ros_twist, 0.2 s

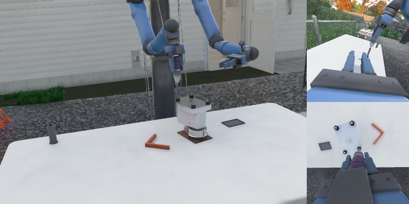R 616 -128 1131, 21 3 -98, 16 -99 0, 41. L 648 124 1129, 29 -95 -15, -96 -29 0, 23. Base. Camera 2166 -649 1480, -92 23 -31, 26 96 -6

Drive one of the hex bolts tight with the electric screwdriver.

right_twist: {linear: {x: 0.001, y: 0.000, z: -0.013}, angular: {x: 0.00, y: 0.00, z: 0.00}}
right_gripper: {position: 0.001}
left_twist: {linear: {x: 0.000, y: 0.000, z: 0.000}, angular: {x: 0.00, y: 0.00, z: 0.00}}
left_gripper: {position: 0.023}
cmd_vel: {linear: {x: 0.000, y: 0.000}, angular: {z: 0.00}}
